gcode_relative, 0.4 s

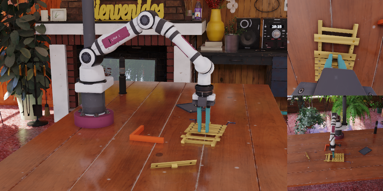R 475 -103 29, 0 0 -100, -99 13 0, 17. Camera 556 -1611 514, -20 95 -23, 98 20 -1

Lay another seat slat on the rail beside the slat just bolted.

G91 G1 X0.1 Y-0.1 Z-3.6 A0.0 B0.0 C0.0 S13.6
